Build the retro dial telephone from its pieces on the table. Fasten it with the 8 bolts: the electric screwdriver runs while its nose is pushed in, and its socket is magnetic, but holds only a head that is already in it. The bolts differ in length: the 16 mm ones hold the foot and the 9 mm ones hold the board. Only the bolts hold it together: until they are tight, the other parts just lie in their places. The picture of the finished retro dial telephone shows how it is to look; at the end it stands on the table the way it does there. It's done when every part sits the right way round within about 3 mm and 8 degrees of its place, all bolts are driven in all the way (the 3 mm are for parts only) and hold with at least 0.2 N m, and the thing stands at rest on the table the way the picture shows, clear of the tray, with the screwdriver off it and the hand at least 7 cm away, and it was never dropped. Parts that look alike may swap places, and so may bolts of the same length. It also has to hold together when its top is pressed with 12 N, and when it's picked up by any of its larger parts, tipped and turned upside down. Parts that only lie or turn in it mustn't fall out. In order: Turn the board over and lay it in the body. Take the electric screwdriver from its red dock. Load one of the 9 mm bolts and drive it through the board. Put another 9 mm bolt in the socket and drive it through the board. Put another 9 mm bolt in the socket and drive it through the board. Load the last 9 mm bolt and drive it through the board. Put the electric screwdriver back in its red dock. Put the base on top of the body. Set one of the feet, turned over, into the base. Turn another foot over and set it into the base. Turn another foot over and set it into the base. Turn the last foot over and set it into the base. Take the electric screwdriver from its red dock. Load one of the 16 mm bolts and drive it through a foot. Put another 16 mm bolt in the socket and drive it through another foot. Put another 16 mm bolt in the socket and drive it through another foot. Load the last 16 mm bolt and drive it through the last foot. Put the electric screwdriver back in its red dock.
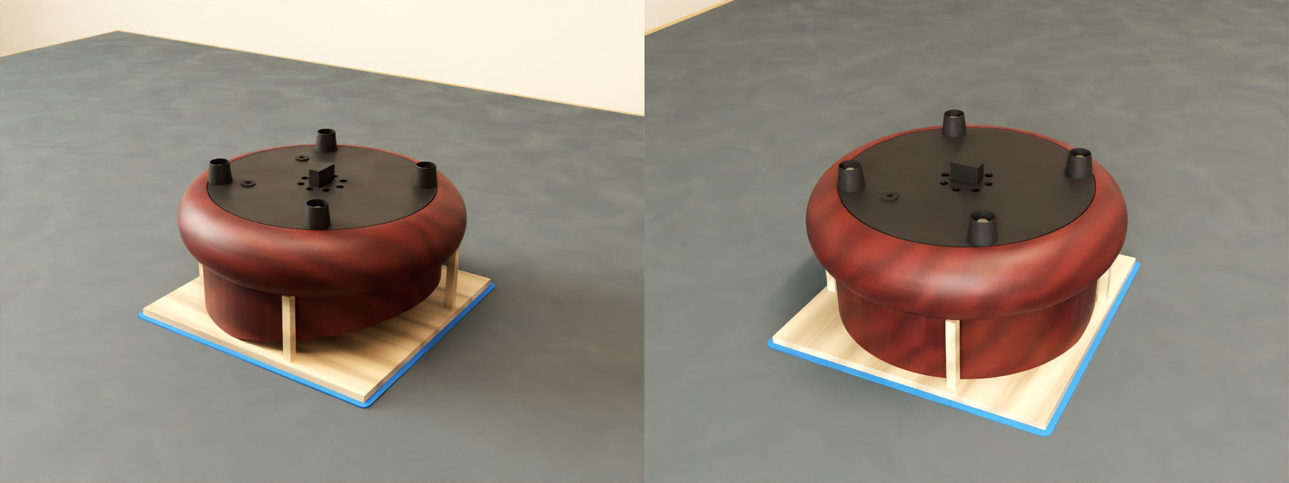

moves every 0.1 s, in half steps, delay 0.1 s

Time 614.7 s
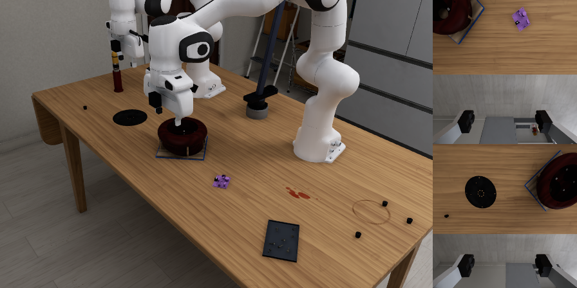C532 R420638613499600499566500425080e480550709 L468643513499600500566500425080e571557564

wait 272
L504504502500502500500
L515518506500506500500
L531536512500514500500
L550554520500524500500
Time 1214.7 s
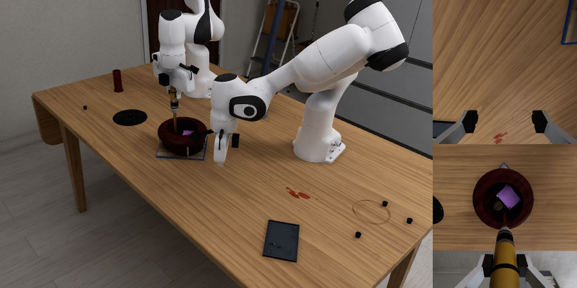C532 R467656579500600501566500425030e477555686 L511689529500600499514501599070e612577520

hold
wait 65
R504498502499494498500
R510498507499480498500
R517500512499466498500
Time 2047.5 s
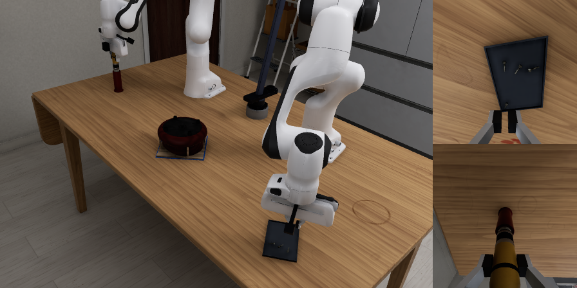C532 R383674715499600501566501425030e474550717 L562700460502600504407500538008e587565534

L500500500
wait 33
L496512491500498500500
L490526477500496500500
L488536467502494499500
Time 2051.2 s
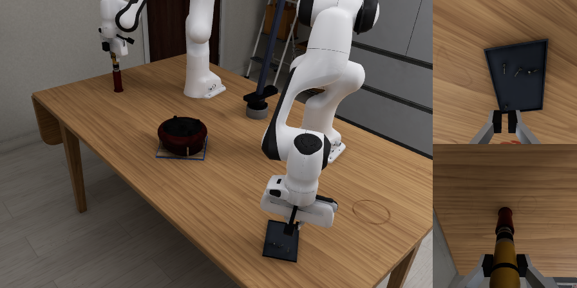C532 R383674715499600500566501425030e474550717 L561701459502600504407500537008e586566533

L486536461500492500500
L487534470
L492530479500496500500
L496522488
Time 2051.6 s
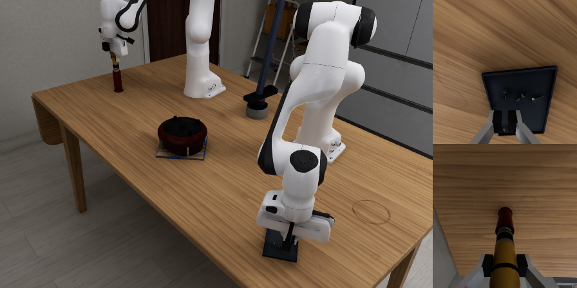C532 R383674715499600501566501425030e474550717 L559709452502600505406500533008e583573526

L499518496
L500514500
L500510500
L500506500
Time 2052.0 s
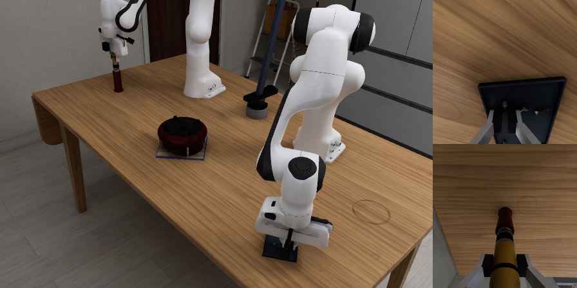C532 R383674715499600501566501425030e474550717 L558712451502600505405500532008e582576523

hold
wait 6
L500502500
hold
L500502500
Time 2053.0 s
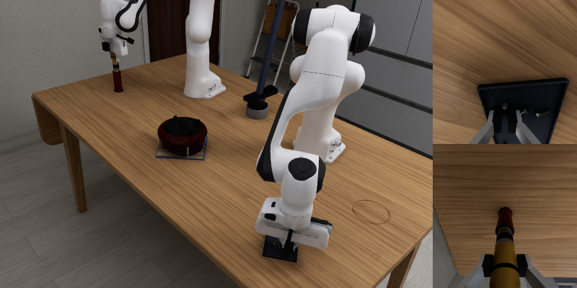C532 R383674715499600501566501425030e474550717 L558713451502600505405500532008e582576522

hold
L500502500
hold
hold
hold
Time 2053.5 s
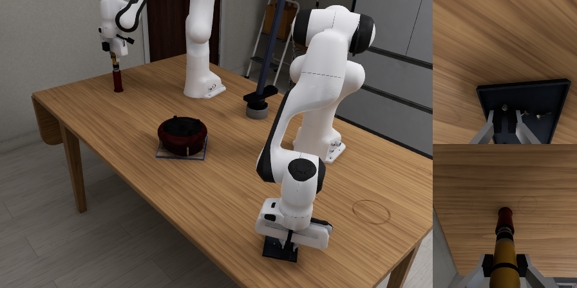C532 R383674715499600501566501425030e474550717 L558714451502600505405500532008e582577522

hold
hold
L500500500500500500492
hold
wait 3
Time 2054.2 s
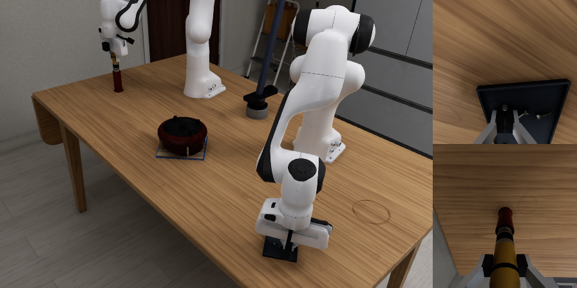C532 R383674715499600501566501425030e474550717 L558713451502600505405500532001e582577522

hold
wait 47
R502490499 L500490500
R502474499 L498476504
R500460500 L491462514501494502500
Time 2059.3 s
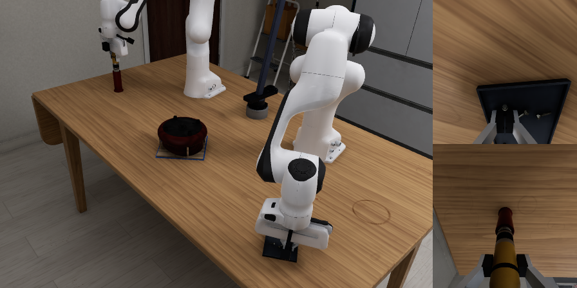C532 R383673715499600500566501425030e475550717 L558713451502600505405500532002e582576522

R498454501 L483458530504482502500
R500456503 L477458542511462504500
R500456503 L473464548518440507500
R500456500 L474468549522426506500
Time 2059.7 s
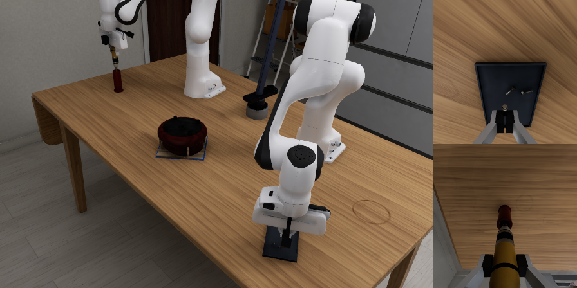C532 R383665715499600500566501425030e482549718 L555705457499600508402498518002e583570529

R499456498e529500496 L474470552526424505500
R500458500 L471470554528424504500
R500458500 L472474556531424502500
R499456498 L472478556533424498500
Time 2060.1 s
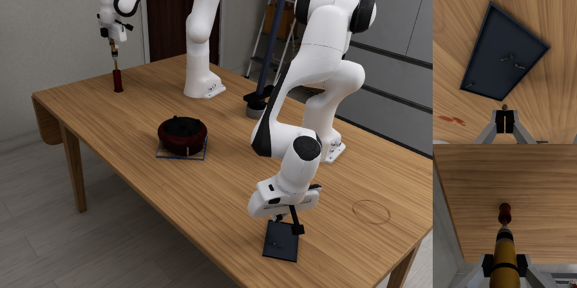C532 R383656715499600500566501425030e488550718 L550698468487597521407495463002e585565535

R498456494 L472480556536426495500
R500458480 L469480556540428493500
R502464459 L470478553541430492500
R508466434 L469480556543432488500
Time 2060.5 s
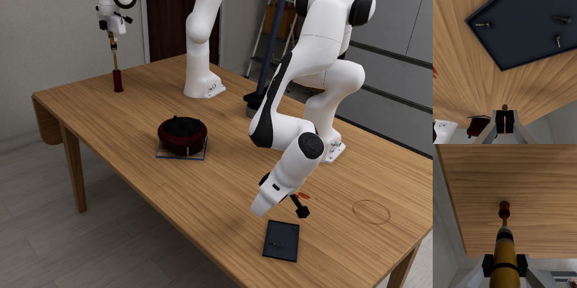C532 R383647713499600500566501425030e493550718 L544694480475591534441513420002e585562540

R517468415 L469482556545434486500
R523468403 L469482556547434482500
R529470401 L471482554548436481500
R534474402 L469482556550440480500
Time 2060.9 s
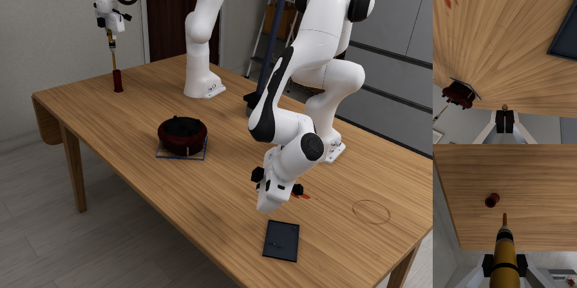C532 R386641697499600501566501425030e497551718 L537690491463581546488545411002e585560543

R538476404 L470484557553442478500
R541480404 L470486557555444476500
R544480405 L469486556556448475500
R547480405 L469486556558450474500
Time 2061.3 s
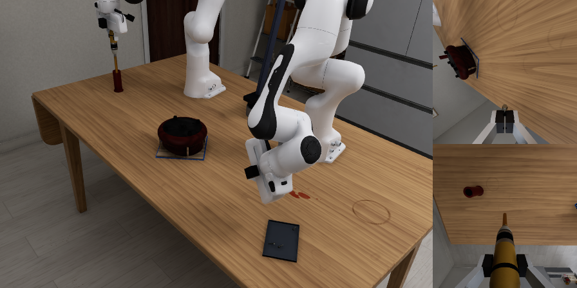C532 R393636676499600501566501425030e501551718 L531686503453569556533572439002e585559545

R551482407e511502492 L468488557560452470500
R551484407 L469490556562456469500
R552484409 L469490556563460468500
R555486409 L469490556565464466500
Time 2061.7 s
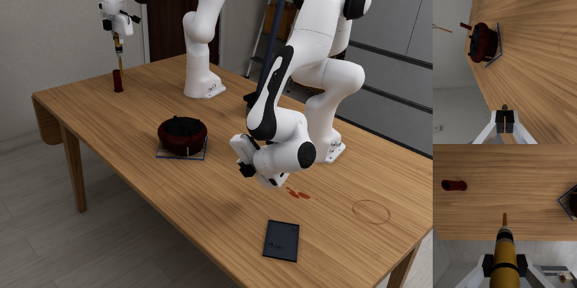C532 R403632656498600500566501425030e503552716 L524684515445554564564576491002e584559546

R556486408 L466488555565466466500
R556486408 L466490555565468464500
R556486411 L468490557567472462500
R558490414 L468492557565476464500
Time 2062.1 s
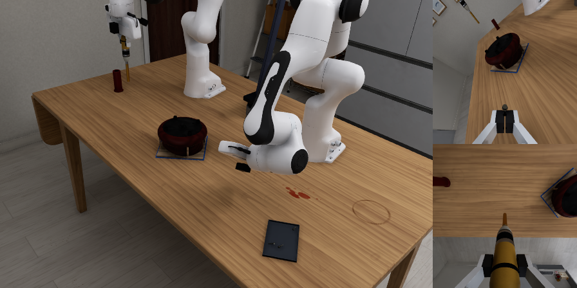C532 R415629637498600500566501425030e502552715 L517681527439537570577549541002e581560544

R563490413 L468492554562480466500
R563490413 L468494551548486474500
R564488415 L469496548529492486500
R563490418 L472498539512496493500
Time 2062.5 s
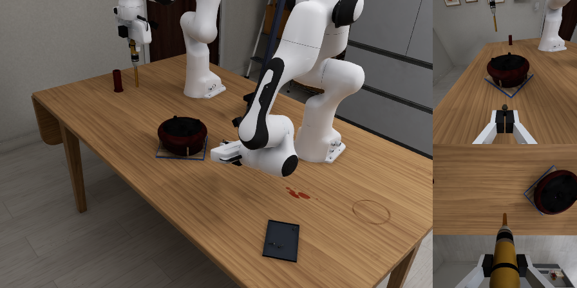C532 R427627619499600500566501425030e499551712 L510680539436521574576506565002e578562543

R565492416 L480500527
R568494417 L484502519
R569494418 L485504516
R569494421 L486504515
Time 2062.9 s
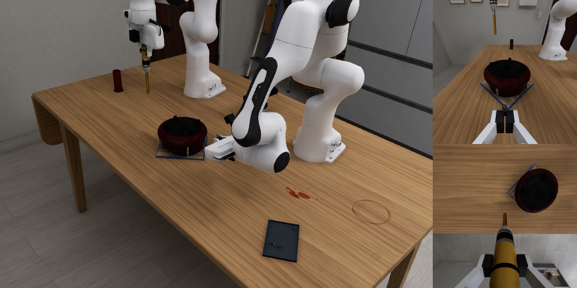C532 R441626601499600500566501425030e493550707 L506680545435519574575500566002e576562544

R569494421
R571496422
R574498422
R575500424
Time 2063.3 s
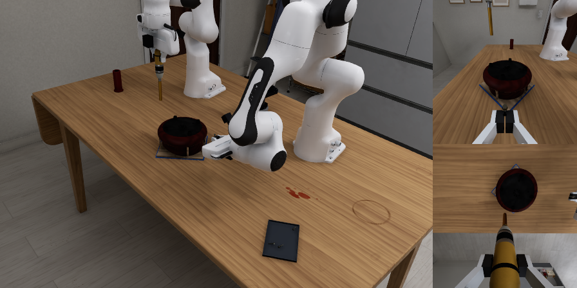C532 R456625584499600500566501425030e484551699 L504680547435519573575500566002e575562545

R577500425
R578500427
R581502427e450534433
R583506431
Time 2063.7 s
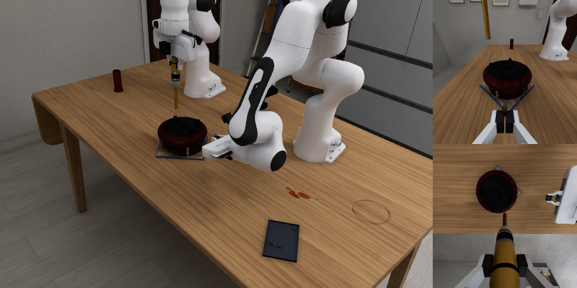C532 R472625568499600500566501425030e472555687 L504680547435519573575500566002e575562545

R584508435 L500500500501500502500
R587510440
R588514447
R580516457
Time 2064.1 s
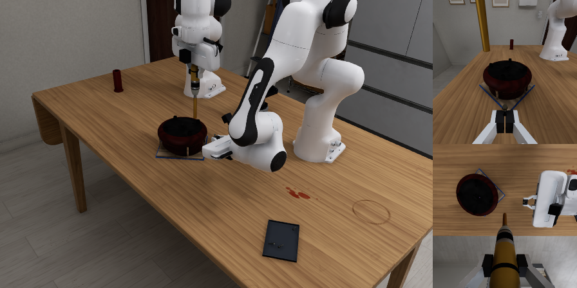C532 R489626554499600500566500425030e467564671 L504680547435518574575500566002e575562544

R563516470
R540516483
R520518493
R505518496
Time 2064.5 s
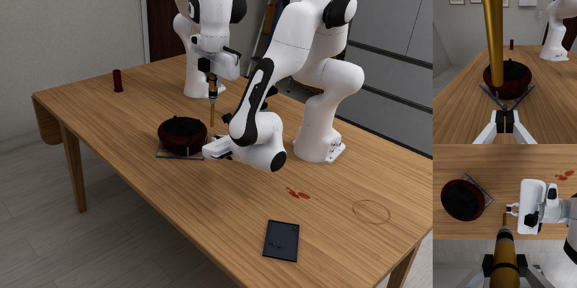C532 R503630547499600499566500425030e470570662 L504680547435518574575500566002e575562544

R500522500
R500516500
hold
R500500500
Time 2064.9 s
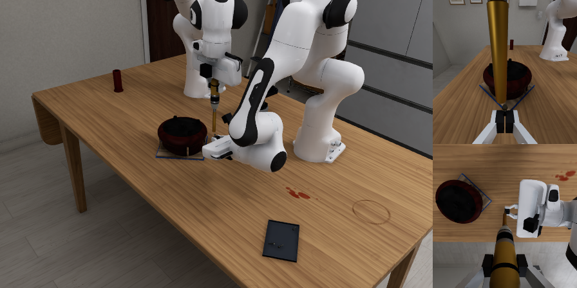C532 R503634547499600499566500425030e470571662 L504680547435518574575500566002e575562544

hold
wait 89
R501502502
R502506503
R502508503
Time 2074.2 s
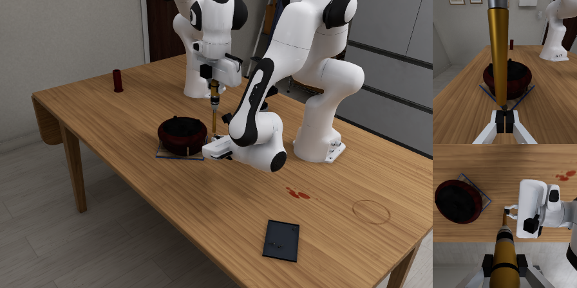C532 R504635547499600499566500425030e470571662 L504680547435518574575500566002e575562544

R504506502
hold
hold
R500500500
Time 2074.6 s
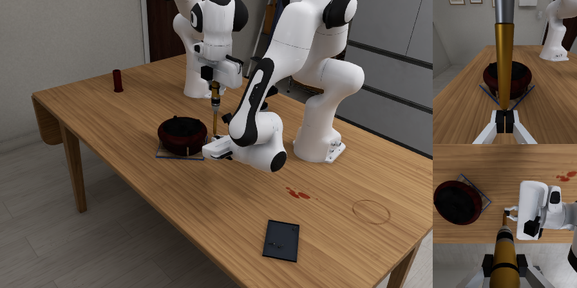C532 R504636547499600499566500425030e470571662 L504680547435518574575500566002e575562544

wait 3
R500500500
R500504500
R500510500
R500512500
R500514500
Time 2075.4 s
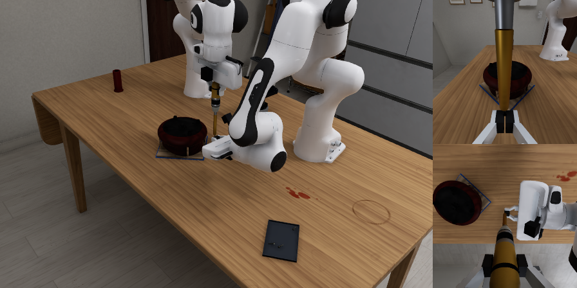C532 R504637547499600499566500425030e469571662 L504681547435519574575500566002e575562544

hold
hold
hold
R498510501
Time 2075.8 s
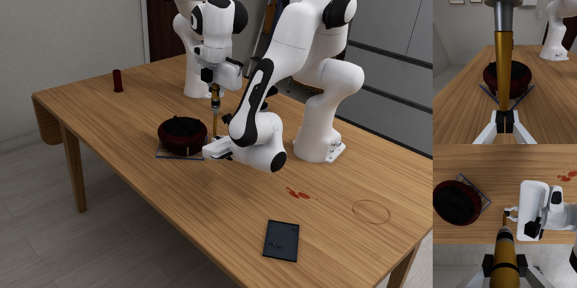C532 R504638547499600499566500425030e469571661 L504681547435519574575500566001e575563544

L500496500
R498508501
R498510501
hold
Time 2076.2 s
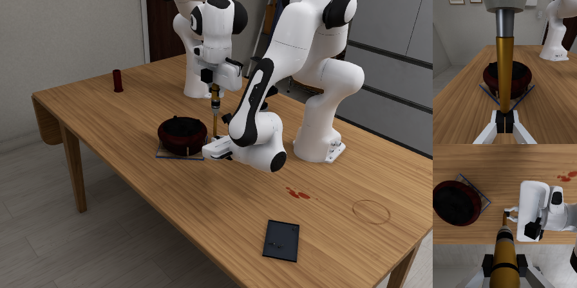C532 R504639547500600499566499425030e469571661 L504681547435519574575500566001e575563544

hold
hold
hold
R500506500 L500498500500500500500
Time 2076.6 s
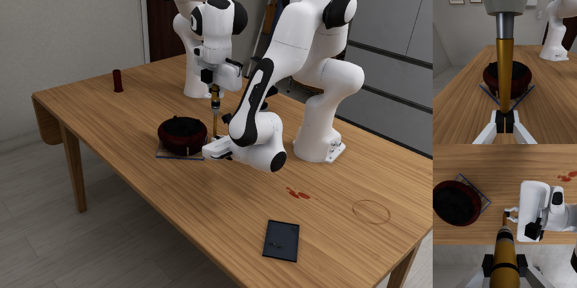C532 R504639547500600499566500425030e469571661 L504681547435519574575500566002e575563544

Re529488508
hold
R500502500 L500496500
R498502501
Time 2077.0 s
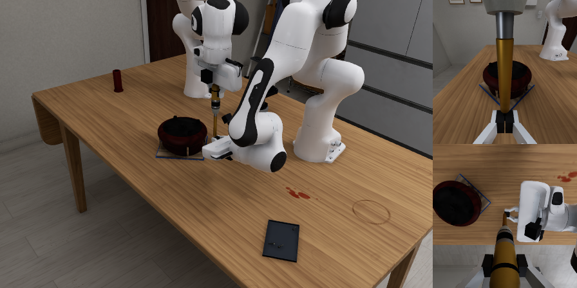C532 R504639547499600499566500425030e473570662 L504681547435519574575500566001e575563544

R498500501
hold
hold
hold
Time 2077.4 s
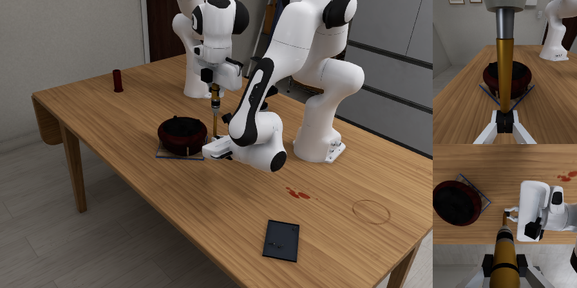C532 R504638547499600499566500425030e473570662 L504681547435519574575500566001e575562544

hold
R500502500
hold
hold
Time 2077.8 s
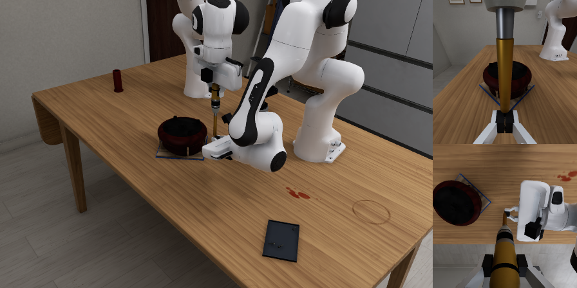C532 R504638547499600499566500425030e473570662 L504681547435519574575500566001e575562544

hold
hold
L500500500500500500518
hold
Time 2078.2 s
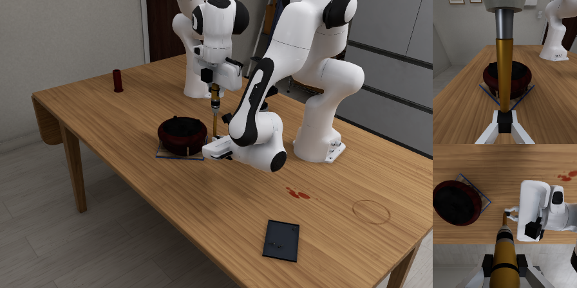C532 R504638547499600499566500425030e473570662 L504681547435519574575500566000e575562544

hold
hold
hold
L500500500
hold
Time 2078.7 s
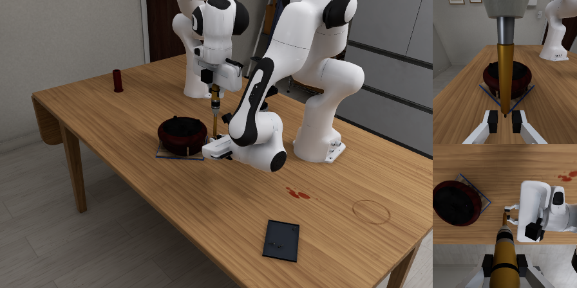C532 R504639547499600499566500425030e473570662 L504680547435519574575500566018e575562545

hold
hold
hold
hold
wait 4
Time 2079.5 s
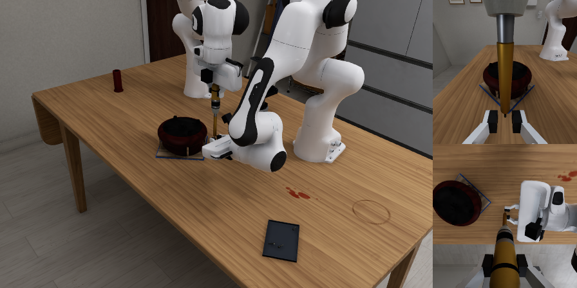C532 R504639547499600499566500425030e473570662 L504680547435519574575500566018e575562544

hold
hold
hold
hold
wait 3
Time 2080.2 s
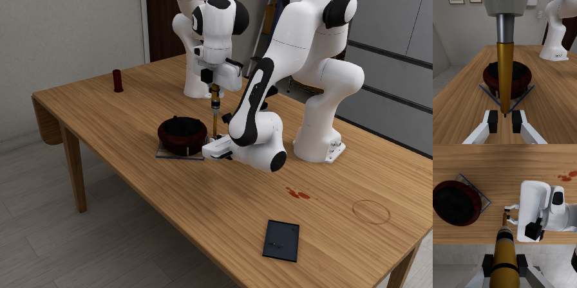C532 R504639547499600499566500425030e473570662 L504680547435519574575500566018e575562544

hold
hold
hold
hold
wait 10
